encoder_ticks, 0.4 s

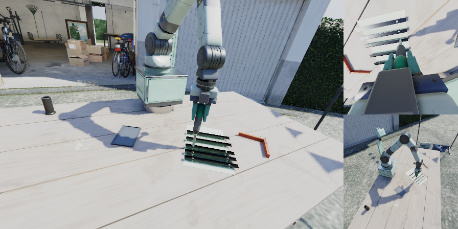R joints -10 36 -11 115 14 29 22, 437 -14 166, 1 1 -100, -55 -84 -2, 34. Camera 861 -373 451, -77 43 -47, 43 90 11
1930,2462,1926,3357,2211,2379,2302,34

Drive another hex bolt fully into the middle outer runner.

1931,2466,1928,3359,2213,2371,2300,0
